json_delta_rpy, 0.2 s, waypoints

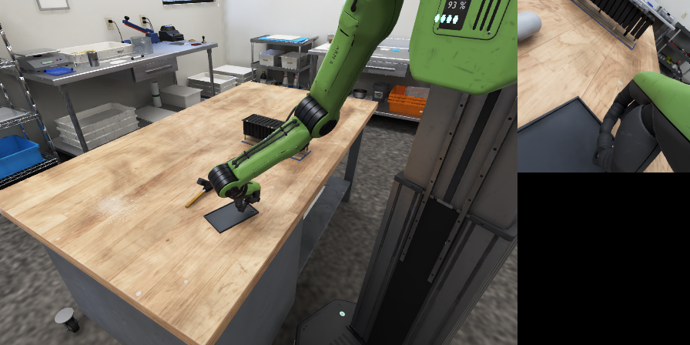R 220 -420 17, -9 -5 -99, -88 -47 10, 0, tips 17 38 106, 20 51 108, 7 44 65, -10 42 58. Base. Camera 570 203 606, -45 -71 -54, -84 54 0

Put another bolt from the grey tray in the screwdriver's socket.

{"arm": {"position": {"x": -2.5, "y": 5.5, "z": 6.7}, "rotation": {"roll": 0.0, "pitch": 0.1, "yaw": 0.3}, "thumb": {"thumb_x": 0.1, "thumb_y": 3.1, "thumb_z": -1.6}, "index": {"index_x": -0.1, "index_y": -3.3, "index_z": -2.6}, "middle": {"middle_x": 0.0, "middle_y": -0.5, "middle_z": 0.3}, "ring": {"ring_x": 0.0, "ring_y": 0.0, "ring_z": -0.1}}}
